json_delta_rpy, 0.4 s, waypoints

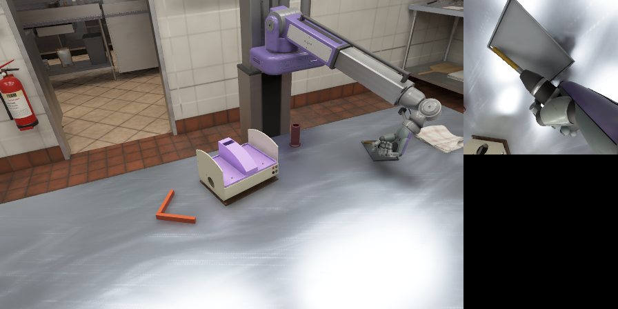R 699 24 64, -30 -94 -16, 21 10 -97, 0, tips 36 65 102, 19 31 75, 6 29 74, -8 26 68, -19 29 65. Base. Camera 1469 -780 711, -80 27 -53, 35 93 -6

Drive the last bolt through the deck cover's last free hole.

{"arm": {"position": {"x": 9.7, "y": -0.9, "z": 3.3}, "rotation": {"roll": 0.2, "pitch": -0.1, "yaw": 0.1}, "thumb": {"thumb_x": -2.7, "thumb_y": 5.1, "thumb_z": -3.8}, "index": {"index_x": 0.1, "index_y": 0.0, "index_z": -18.9}, "middle": {"middle_x": 0.1, "middle_y": 0.4, "middle_z": -2.0}, "ring": {"ring_x": -0.1, "ring_y": 1.1, "ring_z": -12.0}, "little": {"little_x": 4.0, "little_y": 1.0, "little_z": -3.0}}, "base": {"forward": 0.0, "left": 0.1, "turn_left": 0.0}}
